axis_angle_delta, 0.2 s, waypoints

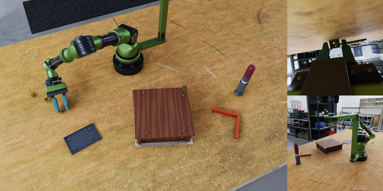R 159 -413 21, 81 -7 -59, 9 100 0, 34. Camera 943 -341 1097, -53 24 -81, 41 91 1

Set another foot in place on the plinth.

position: 0.2 -0.1 -0.2
